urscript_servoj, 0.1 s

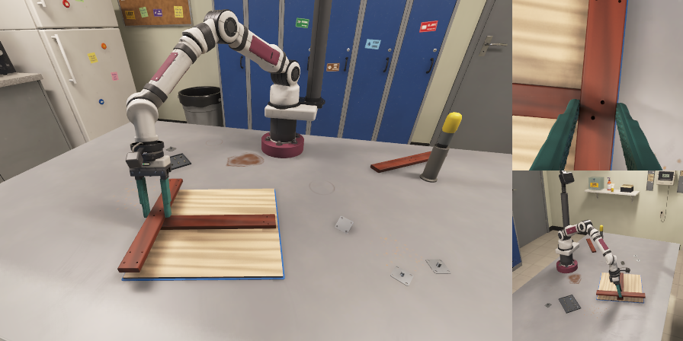R joints 27 57 71 2 49 114, 514 -210 47, 25 7 -97, 29 -96 1, 40. Camera 867 158 434, -81 -26 -52, -29 96 -2
servoj([0.4637, 0.9890, 1.2421, 0.0420, 0.8499, 1.9822])
rq_move(127)

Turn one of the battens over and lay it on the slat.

servoj([0.4577, 0.9880, 1.2645, 0.0549, 0.8280, 1.9853])
rq_move(159)
